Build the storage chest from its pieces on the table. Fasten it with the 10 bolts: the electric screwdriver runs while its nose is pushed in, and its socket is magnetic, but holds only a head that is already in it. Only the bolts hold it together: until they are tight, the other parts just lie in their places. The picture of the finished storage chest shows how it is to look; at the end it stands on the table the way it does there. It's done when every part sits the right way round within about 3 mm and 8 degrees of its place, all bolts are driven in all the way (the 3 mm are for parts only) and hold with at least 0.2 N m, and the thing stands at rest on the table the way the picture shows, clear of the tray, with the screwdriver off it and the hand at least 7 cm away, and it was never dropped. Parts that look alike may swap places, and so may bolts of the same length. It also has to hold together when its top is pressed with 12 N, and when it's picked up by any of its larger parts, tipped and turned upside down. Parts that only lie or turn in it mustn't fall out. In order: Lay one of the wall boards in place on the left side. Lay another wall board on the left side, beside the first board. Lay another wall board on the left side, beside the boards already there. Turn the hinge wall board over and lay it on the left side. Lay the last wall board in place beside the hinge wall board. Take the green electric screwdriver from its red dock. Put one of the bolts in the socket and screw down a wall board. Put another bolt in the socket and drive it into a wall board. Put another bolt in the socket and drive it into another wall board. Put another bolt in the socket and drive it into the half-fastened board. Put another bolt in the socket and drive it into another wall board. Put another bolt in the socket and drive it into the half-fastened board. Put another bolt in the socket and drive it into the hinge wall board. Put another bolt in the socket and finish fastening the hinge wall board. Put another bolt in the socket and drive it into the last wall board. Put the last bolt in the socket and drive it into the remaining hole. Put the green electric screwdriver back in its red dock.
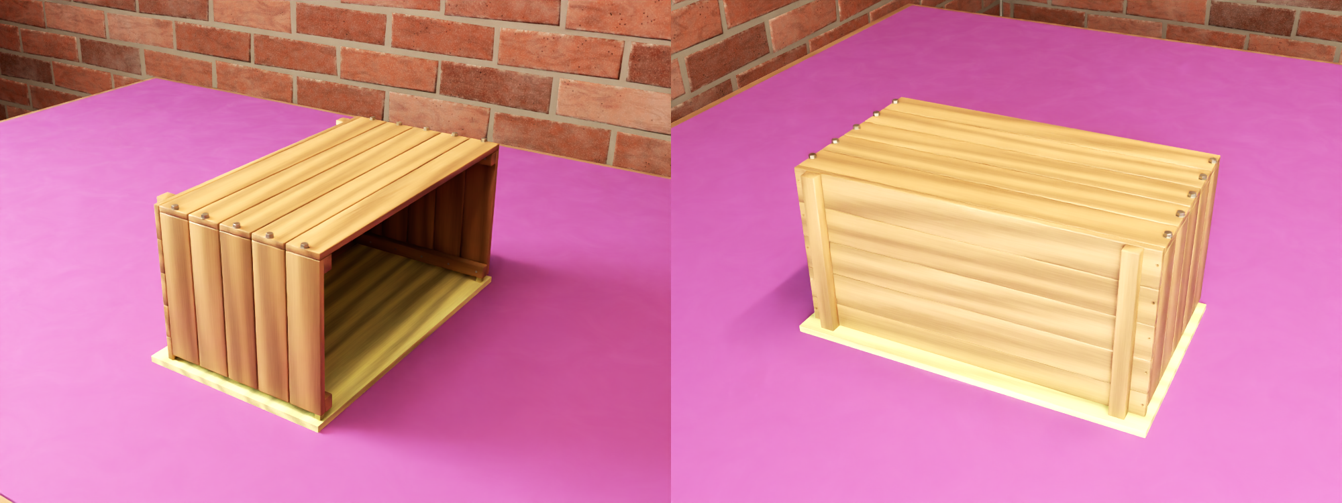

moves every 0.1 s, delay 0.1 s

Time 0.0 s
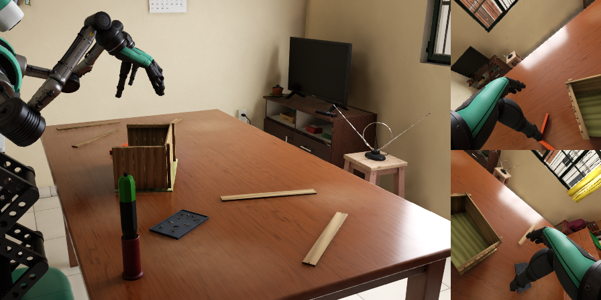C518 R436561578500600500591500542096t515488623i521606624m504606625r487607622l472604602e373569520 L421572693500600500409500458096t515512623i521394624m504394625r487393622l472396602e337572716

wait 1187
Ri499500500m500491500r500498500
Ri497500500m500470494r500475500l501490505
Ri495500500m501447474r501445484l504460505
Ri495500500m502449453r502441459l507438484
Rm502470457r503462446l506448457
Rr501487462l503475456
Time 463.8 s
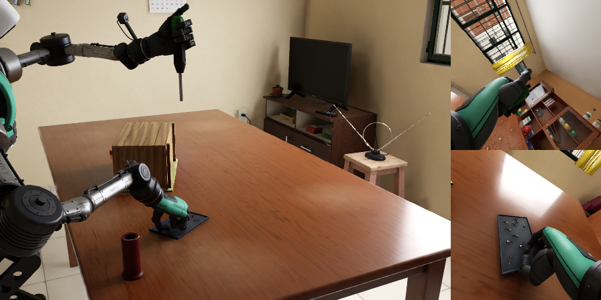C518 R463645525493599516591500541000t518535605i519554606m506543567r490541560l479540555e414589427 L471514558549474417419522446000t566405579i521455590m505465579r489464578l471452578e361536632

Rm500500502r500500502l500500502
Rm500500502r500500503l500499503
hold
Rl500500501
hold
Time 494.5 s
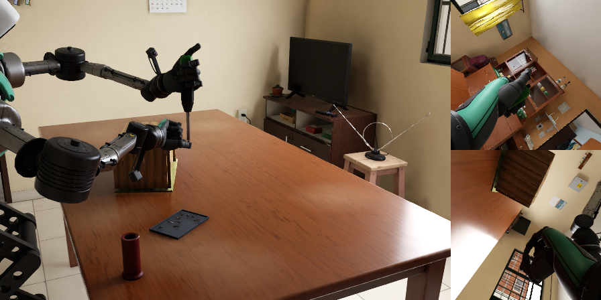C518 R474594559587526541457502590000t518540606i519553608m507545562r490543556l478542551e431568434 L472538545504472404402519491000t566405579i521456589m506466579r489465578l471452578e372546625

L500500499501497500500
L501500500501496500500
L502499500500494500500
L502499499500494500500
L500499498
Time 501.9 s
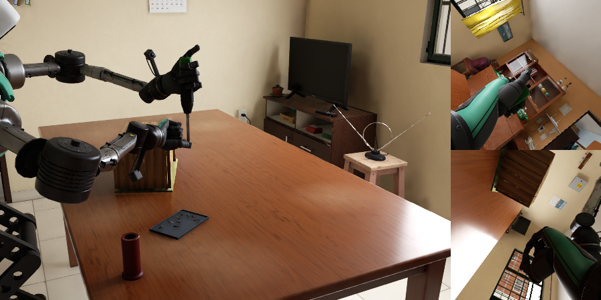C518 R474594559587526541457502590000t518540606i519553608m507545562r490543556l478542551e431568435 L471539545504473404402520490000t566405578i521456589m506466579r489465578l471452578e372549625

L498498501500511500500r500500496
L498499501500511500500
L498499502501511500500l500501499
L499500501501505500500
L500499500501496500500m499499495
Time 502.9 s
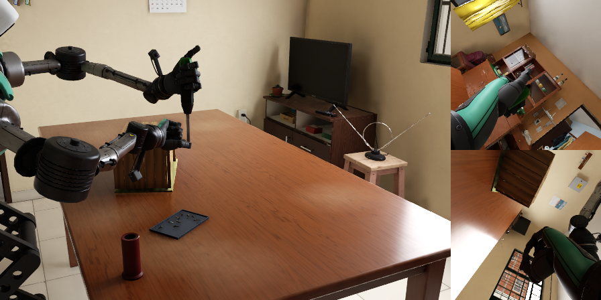C518 R474594559587526541457503590000t518540606i519553608m507545562r490543556l478542551e431568435 L471540545499472404402519495000t566405578i521456589m505466579r489465577l471453578e373546624

L500498500
L499497500
hold
hold
hold
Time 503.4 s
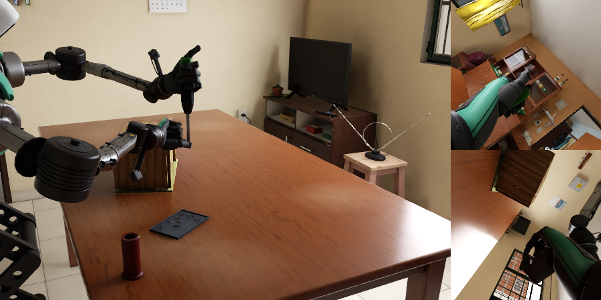C518 R474594559587526541457502590000t518540606i519553608m507545562r490543556l478542551e431568435 L471540545499472404402519495000t566405578i521456589m505466579r489465577l471453578e373546624

L500498499
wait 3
L499497500501500499500
L499491500
L499485500
L499482499
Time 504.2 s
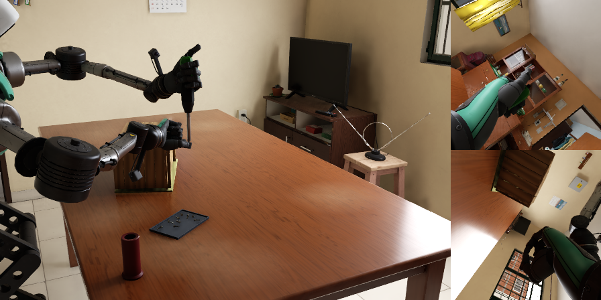C518 R474594559587526541457502590000t518540606i519553608m507545562r490543556l478542551e431568435 L471538545499472404402519495000t566405578i521456589m505466579r489465577l471453578e373546624

R499500500 L499485499
L499490499
hold
hold
hold
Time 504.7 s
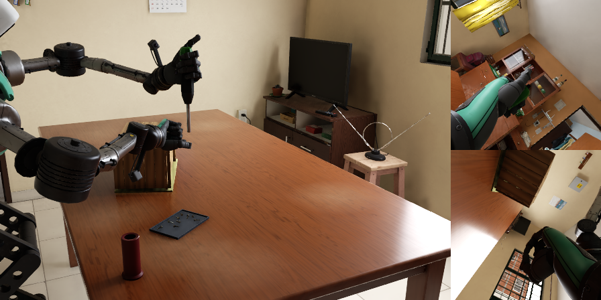C518 R474594559587526541457502590000t518540606i519553608m507545562r490543556l478542551e431568435 L471533545499472404402519495000t566405578i521456589m505466579r489465577l471453578e373543624

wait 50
R498499496501502503500 L499495500
R496498491503506507500 L500491500
R493498486504509511500 L500485500500500500500
R492498484505511513500 L499482499499499499500e500492500
R491498482505512514500e495499489 L497480500497498498500
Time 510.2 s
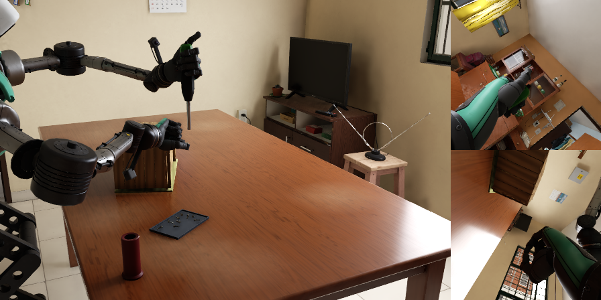C518 R473594555588532536463496593000t518540606i519553608m507545562r490543556l478542551e429569432 L471530545499472404402519495000t566405578i521456589m505466579r489465577l471453578e373542624

R492499481505512514500 L496481501494497497500
R492497481505512514500 L495478502491496496500
R491499481505512514500 L495482503490496496500
R492498481505512514500 L495482502490496496500
R493501483506512514500 L495482501490496496500m500499495
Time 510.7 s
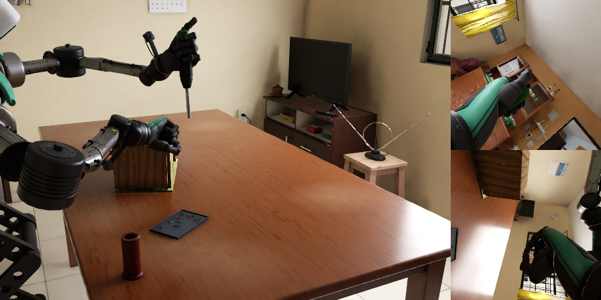C518 R468594545583551522487480597000t518540606i519553608m507545562r490543556l478542551e426568427 L470520546502460408404523487000t566405578i521456589m505466579r489465577l471453578e372545625

R495505485506512514500 L495482500490496496500
R496508486505512514500 L495483501490496496500
R497510487505512514500 L495483502490496497500e503513496
R497511489505512514500 L496484503490495497500
R497514490505512514500 L497484504490495497500
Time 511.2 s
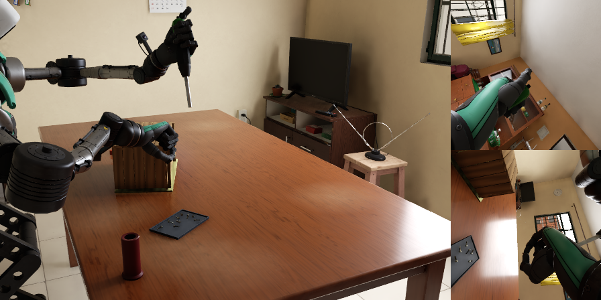C518 R466598537571570511514471595000t518540606i519553608m507545562r490543556l478542551e423568423 L468511547506444417406526476000t566405578i521456589m505466578r489465577l471453578e373554624

R498516491505512514500 L498487505490494497500
R499517492505512514500 L499489508490494498500e504510495
R499518494505512514500 L500492509491493499500
R498520495505512514500 L501496511495492501500
R499520495505512514500 L503500511499492503500
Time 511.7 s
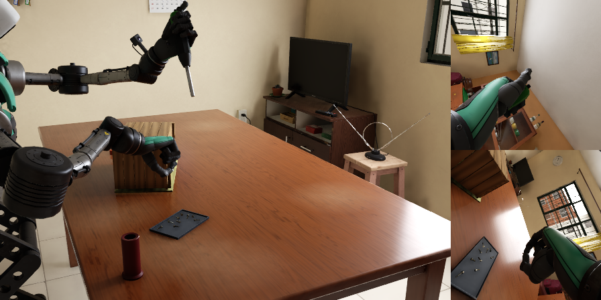C518 R464607532552585505541469586000t518540606i519553608m507545562r490543556l478542551e422570423 L468505552512430430411524461000t566405578i521456589m505466578r489465577l471453578e374560622

R500521494505512514500 L503503510503493505500
R501521494505512514500 L501504507506494506500
R500522495505512514500 L501504505508494506500
R499522495505512514500e500504502 L501504503509495506500
R499523494505512514500 L501503502510496506500
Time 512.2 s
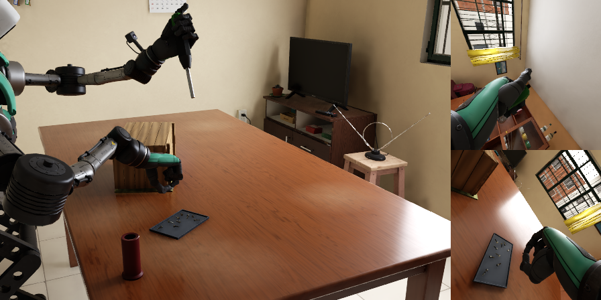C518 R464619529530595505566475571000t518540606i519553608m507545562r490543556l478542551e422574424 L470507556527436428415519451000t566405578i521456589m505466578r489465577l471453578e371560625

R501523494505512514500 L500503502510497506500
R501524494506512514500 L501502502510496506500i500502497
R500523495506512514500 L502503502510496506500
R500525495505512513500 L501503501510496506500m500499495
R501527496505511513500 L501503502510497506500r500500496
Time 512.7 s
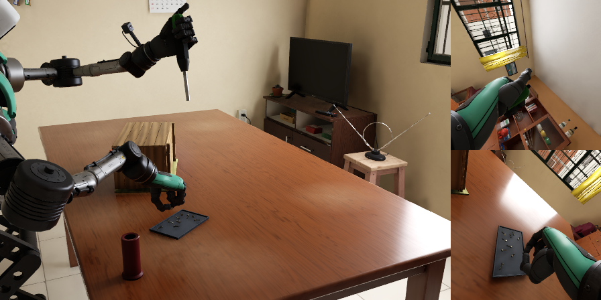C518 R463632527507599510584489553000t518540606i519553608m507545562r490543556l478542551e421576425 L471510557538452421416518449000t566405578i521457589m505466578r489465577l471453578e366553629

R500526497504508510500 L501503501510497506500
R499523498502505506500 L501503502510497506500
R499519499501503503500 L500502501508497505500m500499495
R499514499 L499500501506497503500
R499508499 L499500500504499502500
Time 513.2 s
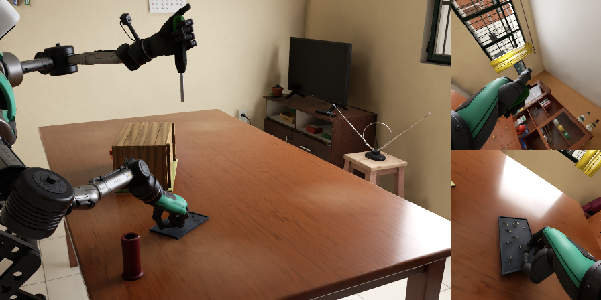C518 R462644526493598516591500541000t518540606i519553608m507545562r490543556l478542551e419581426 L472513558546469417417518447000t566405578i521457589m505467578r489465577l471453578e362544632

hold
L500499500501500501500
hold
hold
hold
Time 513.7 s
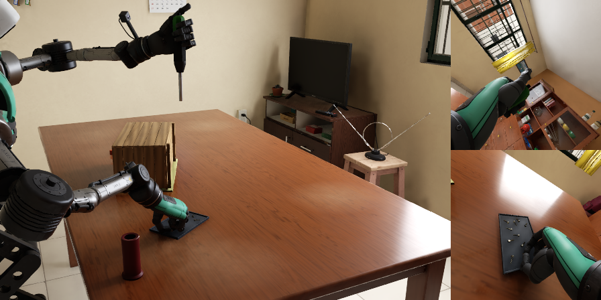C518 R462646525493598516591500541000t518540606i519553607m507545562r490543556l478542551e419581427 L472513558548472417417518446000t566405578i521457588m505467578r489465577l471453578e362541632

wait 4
Rt500503498i500496498
Rt500501499i500498499
Rt500499500i500501500
hold
Rt500498500i500502500
Rt500497500i500503500
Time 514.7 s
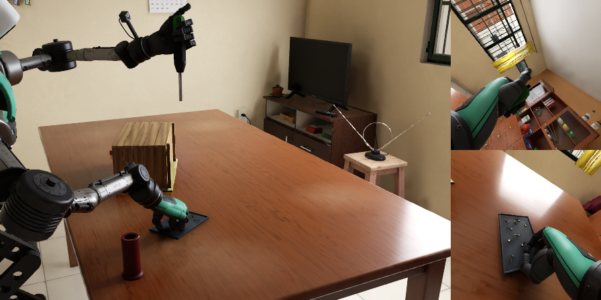C518 R462646525493598516591500541000t518539605i519553607m507545562r490543556l478542551e419582427 L472513558548472417418518446000t566405578i521457588m505467578r489465577l471453578e362541632

Rt500496501i500504500
Rt500496501i499504500
Rt500496501i499503501
hold
Rt500497501i500500501
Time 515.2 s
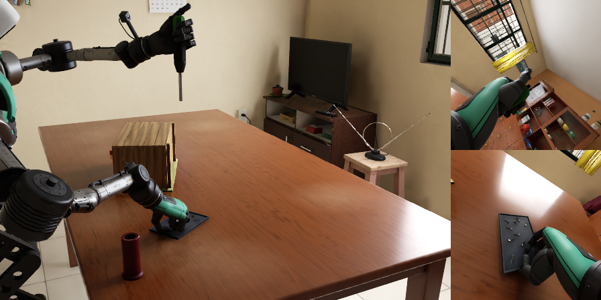C518 R462646525493598516591500541001t518536605i518558607m507545562r490543556l478542551e419582427 L472513558548472417418518446000t566405578i521457588m505467578r489465577l471453578e362541632

hold
hold
hold
hold
Rt499498501
hold
Rt499499501i500500499
hold
hold
hold
Ri500500501
hold
hold
hold
hold
Rt499499501
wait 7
R500498500
R500491500500499500500 L500499499
R499484501500496500500t500501500m500499509r500498508l500497507
R499484502501490500500l501497507 L500499499
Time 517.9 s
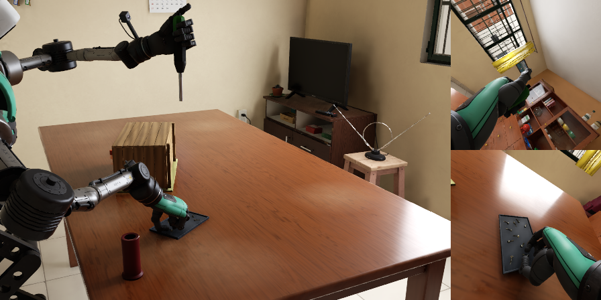C518 R462644526493598516591500542002t517534607i519558608m507545563r490543556l478542551e419581426 L472513558548472417417518446000t566405578i521457588m505467578r489465577l471453578e362541632

R499488502501484499500t501502500e504486495 L501499499
R499492502501481500500l500500502
R500495502501481500500m500500502r500500502l500500502
R499497502501481500500
R498497502501480500500m500500502r500500502 L500499499500501500500
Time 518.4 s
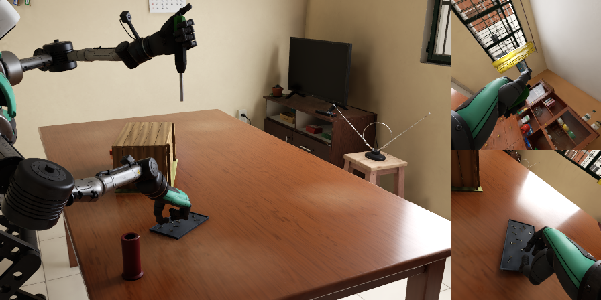C518 R462640527488598514575499566000t518536607i519558608m507544572r490541564l479539558e421575425 L473513558548472417417518446000t566405578i521457588m505467578r489465577l471453578e362541632

R498496502501480500500l500500501
R499497502501481500500m500500502
R498497502501481500500
R498497502501480499500
R498497503500480499500
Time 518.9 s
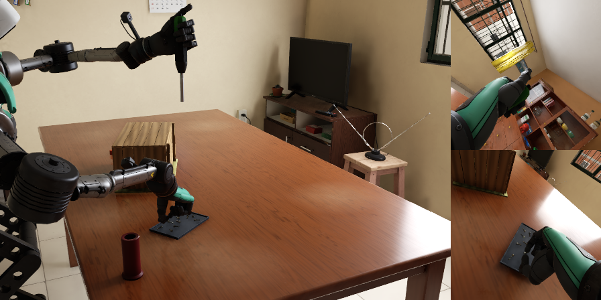C518 R461638528484598511547498588000t518536607i519558608m507544574r490541566l479539560e423573426 L473513558547472417417518447000t566405578i521457588m505467578r489465577l471453578e363542632

R498497503500480500500
R498496502501480500500
R498497502501481500500
R498498502501481500500
R497497503500480500500 L499498500
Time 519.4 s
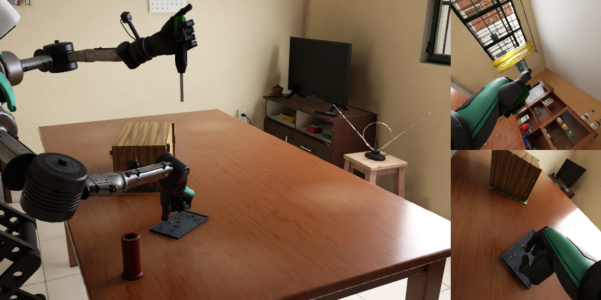C518 R460637529482598506514497599000t518536607i519558608m507544575r490541566l479539560e426575430 L473513558547472417417518447000t566405578i521457588m505467578r489465577l471453578e362542632

R497497502500480500500
R497497502501481500500
R497497502501481500500e508501516 L499499500502499501500
R497497502500480500500
R498497502500480499500 L499499500501500500500
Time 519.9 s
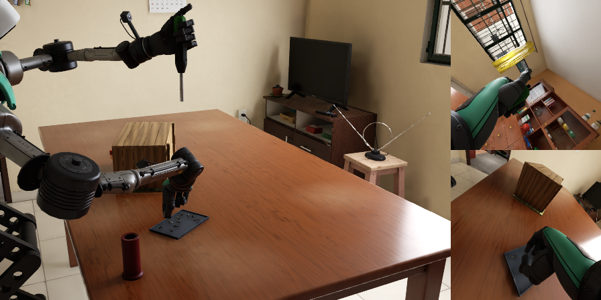C518 R458636530481598500479496598000t518536607i519558608m507544575r490541566l479539560e429577438 L473513558548473417417518446000t566405578i521457588m505467578r489465577l471453578e362541632

R497498502500481500500 L499500500
R498497503501481500500 L499499500501500500500
R498498503501481500500
R498501502500481500500
R497505502500482500500
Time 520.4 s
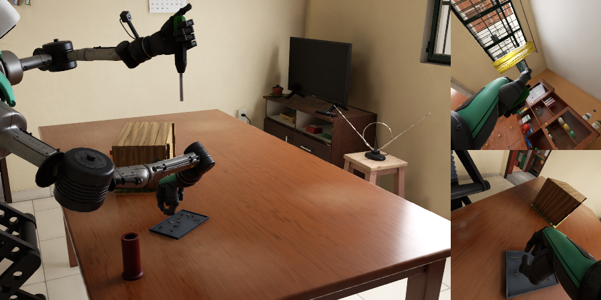C518 R457635531482598495447495584000t518536607i519558608m507544575r490541566l479539560e433578448 L473513558548473417417518447000t566405578i521457588m505467578r489465577l471453578e362541632

R498510501500488499500 L500500500
R498513500
R499509499500499500500
hold
hold
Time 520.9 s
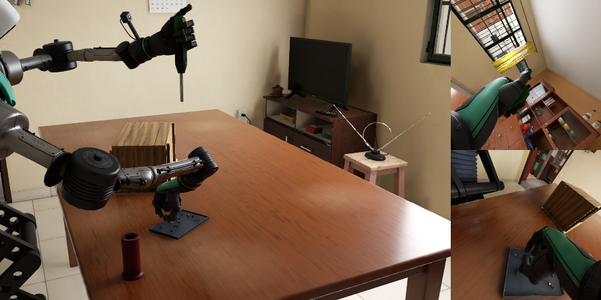C518 R457640531483598492435495576000t518536607i519558608m507544575r490541566l479539560e434580454 L473514558548473417417518447000t566405578i521457588m505467578r489465577l471453578e362541632

hold
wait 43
R498501499
R495505497500502500500
R493509495500504500500
R492510494500505499500e496500488
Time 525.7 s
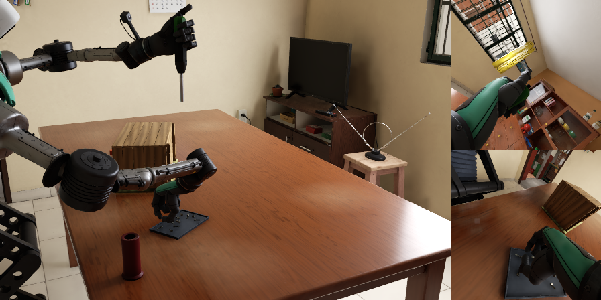C518 R456641530483598493436495577000t518536607i519558608m507544575r490541566l479539560e433580453 L473514558548473417417518447000t566405578i521457588m505467578r489465577l471453578e362541632

R493509495500504500500
R496507497500502500500 L499498499
R498507498
R499505499
R499504499
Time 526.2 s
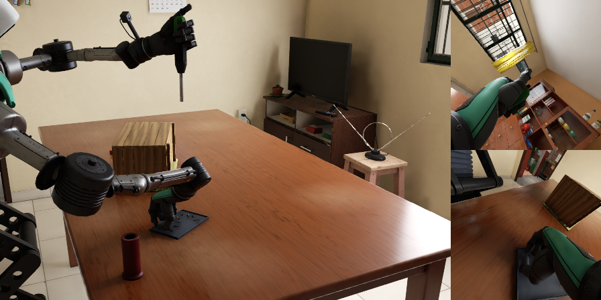C518 R454645529483598493440495580000t518536607i519558608m507544575r490541566l479539560e432581449 L473514558548473417417518447000t566405578i521457588m505467578r489465577l471453578e362541632

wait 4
Ri499501502
hold
hold
hold
R500502499
R500503498t500501499i500499501
Rt500505500i501496501
hold
Ri501495500
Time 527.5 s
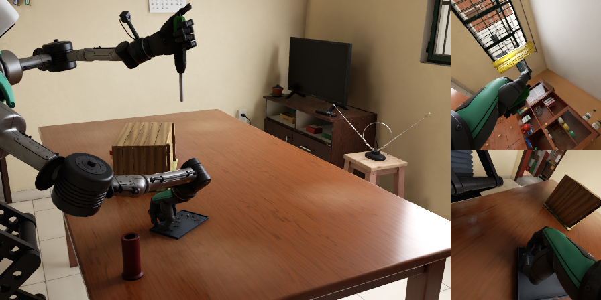C518 R453646529483598494440495580000t518538606i519556608m507544575r490541566l479539560e432581449 L472514558548473417417518447000t566405578i521457588m505467578r489465577l471453578e362541632

Ri500499500
Rt500501498i500498499m500500499l500500499
Rt500504497i500496498m500500497r500500497l501500497
hold
Rm500500497
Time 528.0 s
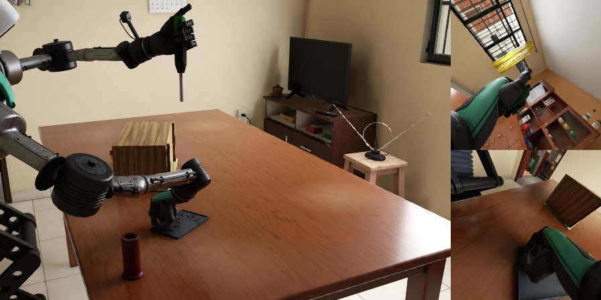C518 R453646528483598494440495580000t518540606i519553607m507544574r490541565l479539559e431581449 L472514558548473417417518447000t566405578i521457588m505467578r489465577l471453578e362541632

Rm500500497r500500497l501500498
Rm500500497l500500498
Rm500500497r500500497l500500498
Rm500500497r500501497l500500498
Rm500500497l500501498
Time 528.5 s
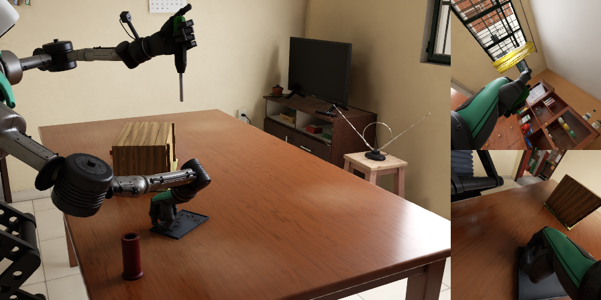C518 R453646528483598494440495580000t517540607i519553607m507544568r490541560l479539555e431581449 L472514558548473417417518447000t566405578i521457588m505467578r489465577l471453578e362541632

Rm500500497r500501497l500501498
Rm500500497l500501498
Rm500500497r500501498
Rm500501498l500501499
Rr500501499
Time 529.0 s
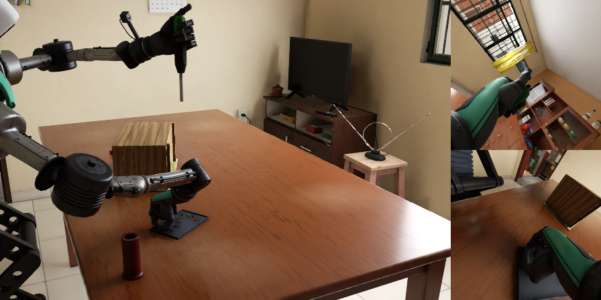C518 R453646528483598494440495580000t517540607i519553607m507544563r490542557l479541552e431581449 L472514558548473417417518447000t566405578i521457588m505467578r489465577l471453578e362541632

Rr500501499l500501499
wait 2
L499500501
R500500499 L498501502
R501494499 L498503504
R501486500500500499500i501496498 L497504504
R503477503502501495500t501505497 L496506505
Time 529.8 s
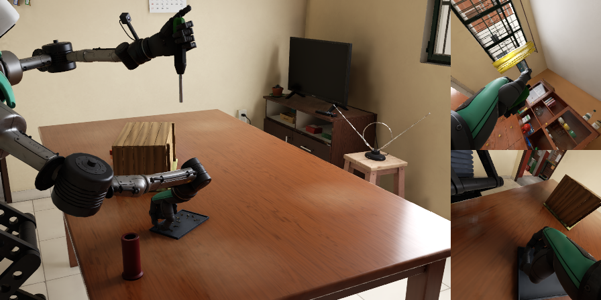C518 R454645528483598493440495580000t517540606i519553608m507545563r490543556l478542551e432581449 L472515559548473417417518447000t566405578i521457588m505467578r489465577l471453578e361542633

R504472506505501491500 L495507507
R505472509508502487500 L495509509
R505475511509502485500t500504498 L494509510e491506505
R505478511509502484500 L493510512
R505479512510503483500 L492509512
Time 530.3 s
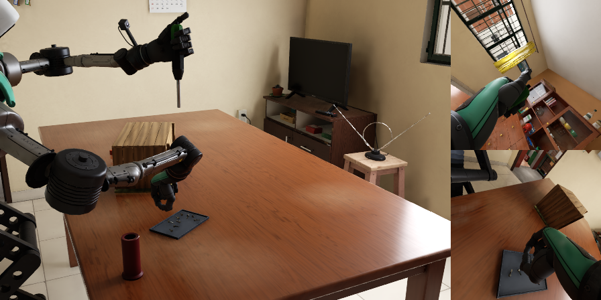C518 R457632533503600505441498581000t518540606i519553608m507545563r490543556l478542551e431577442 L470519563548473417417518447000t566405578i521457588m505467578r489465577l471453578e358546635

R505482511510503483500i501495497 L493511512
R505484511510502484500e496493485 L494511511
R505483511510502484500 L494511511
R506482512510502483500 L494512512
R506480512510502483500 L494512512
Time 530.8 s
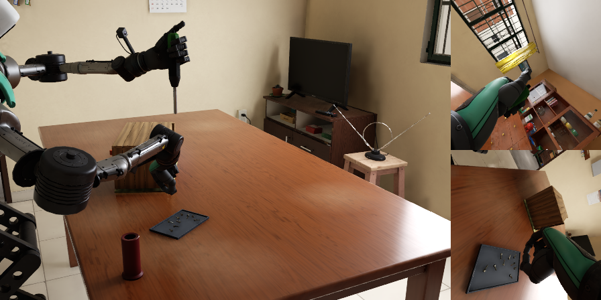C518 R461622539533592521445501583000t517540606i520553608m507545563r490543556l478542551e429573435 L466526570548473417417518447000t566405578i521457588m505467578r489465577l471453578e352551637

R505480512510502483500 L493513512501499500500
R506481511510503483500 L493512512e489507504
R506482512510503484500 L493512511500500500500
R507483511509502484500 L494513511
R508482511509502483500 L495511512
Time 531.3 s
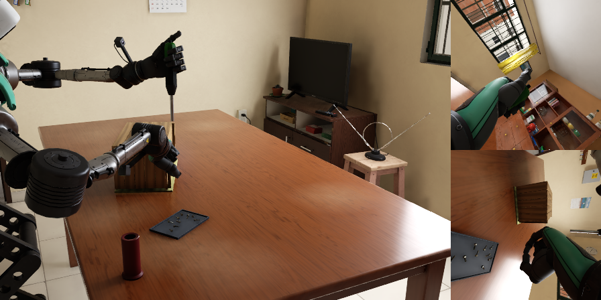C518 R466612546559574533449502586000t517540606i520553608m507545563r490543556l478542551e427573431 L463533576549473417418518446000t566405578i521457588m505467578r489465577l471453578e346557639

R507484512510502483500 L495510512
R505484513510502483500 L494510510e490503502
R506483513510503483500 L494508508
R506482512510503483500 L495507507
R506483512510502483500t501504499 L496506506
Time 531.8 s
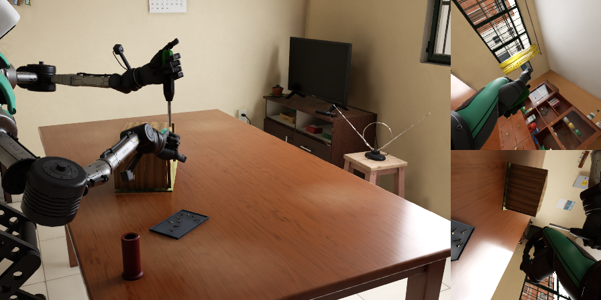C518 R470602553579547541454502589000t517540606i520553608m507545563r490543556l478542551e425577431 L461538582549473417418518446000t566405578i521457588m505467578r489465577l471453578e341560640

R506484511510502483500 L497504506
R506486510508502485500 L498502504m500499495
R505489509507502487500 L498502502
R503493506i500495496
R501497502502501497500
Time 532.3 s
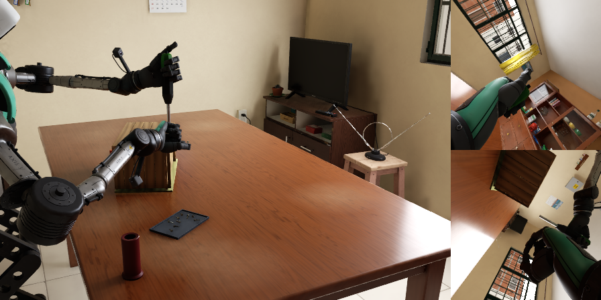C518 R474594559588519543456500590000t518541606i520553608m507545563r490543556l478542551e421588435 L459541584549473417418518446000t566405578i521457588m505467578r489465577l471453578e339561641

hold
hold
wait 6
Rt500503499
hold
hold
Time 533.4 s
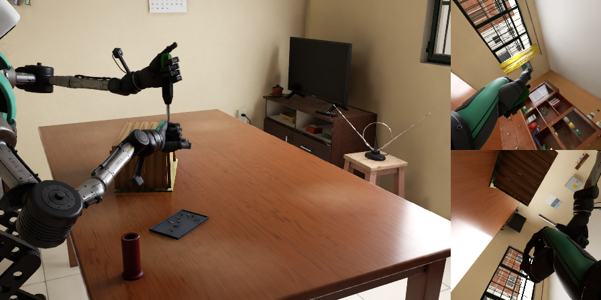C518 R474594559589518542457500590000t518540607i519553608m507545563r490543556l478542551e420590436 L459541584549473417418518446000t566405578i521457588m505467578r489465577l471453578e339561641

hold
hold
Ri501494496
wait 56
R499500500499500500500 L500498498
R499499500498500500500 L502496492501502500500
R500499499496500501500 L505494483501505500500
R500498499494500502500 L510490474501509500500
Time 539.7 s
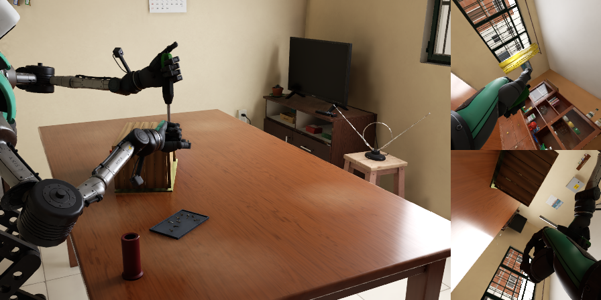C518 R474594559589519542457502590000t518540607i519553608m507545563r490543556l478542551e420590436 L460540582547473416417518448000t566405578i521457588m505467578r489465577l471453578e340561640

R500499499493500503500 L513487466501512500500e528492492
R500499499495500502500 L514485460501514500500
R499500499496500501500 L514484457501515500500
L514485457501515501500
L515486458501515501500
